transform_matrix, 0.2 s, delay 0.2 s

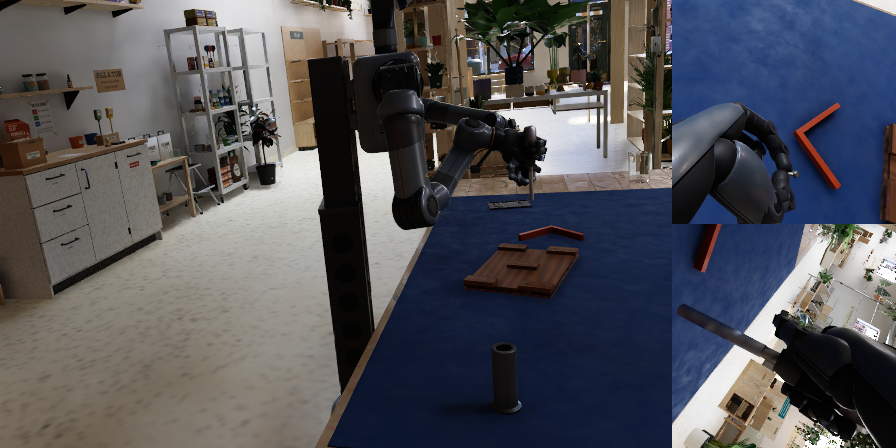R 456 -63 276, 76 -59 -28, 59 80 -11, 0, tips 66 96 78, 24 34 79, 6 28 68, -12 25 63. L 436 243 146, -35 -71 -61, -85 -4 53, 0, tips 17 -41 107, 24 -51 109, 6 -44 68, -13 -42 60. Base. Camera 38 -1691 576, -10 96 -25, 99 7 -11
right matrix: -0.287 0.586 0.758 0.456 0.079 0.803 -0.591 -0.063 -0.955 -0.110 -0.276 0.276; gripper: 0.000; thumb: 0.066 0.096 0.078; index: 0.024 0.034 0.079; middle: 0.006 0.028 0.068; ring: -0.012 0.025 0.063
left matrix: 0.403 -0.847 -0.347 0.436 -0.704 -0.045 -0.708 0.243 0.584 0.530 -0.615 0.146; gripper: 0.000; thumb: 0.017 -0.041 0.107; index: 0.024 -0.051 0.109; middle: 0.006 -0.044 0.068; ring: -0.013 -0.042 0.060
base: 0.000 0.000 0.000

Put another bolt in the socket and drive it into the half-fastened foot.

right matrix: -0.285 0.468 0.836 0.470 0.110 0.883 -0.456 -0.017 -0.952 -0.038 -0.303 0.281; thumb: 0.067 0.095 0.079; index: 0.024 0.034 0.071; middle: 0.006 0.032 0.061; ring: -0.012 0.029 0.057
left matrix: 0.404 -0.797 -0.450 0.431 -0.558 0.175 -0.811 0.149 0.725 0.579 -0.374 0.149; thumb: 0.017 -0.043 0.106; index: 0.024 -0.048 0.106
